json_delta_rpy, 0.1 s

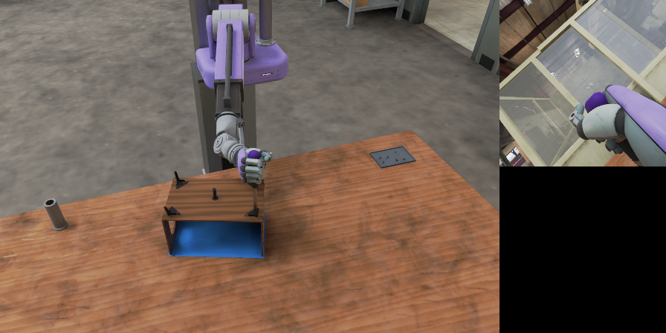R 796 -84 350, 65 75 11, 70 -66 27, 0, tips 36 65 102, 19 31 74, 5 29 74, -8 26 69, -20 27 69. Base. Camera 1567 -364 1031, -74 20 -64, 29 96 -3

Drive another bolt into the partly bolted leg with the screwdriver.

{"arm": {"position": {"x": 1.2, "y": 0.0, "z": -0.3}, "rotation": {"roll": -0.5, "pitch": 0.6, "yaw": 0.0}, "middle": {"middle_x": 0.0, "middle_y": -1.4, "middle_z": 0.3}}}
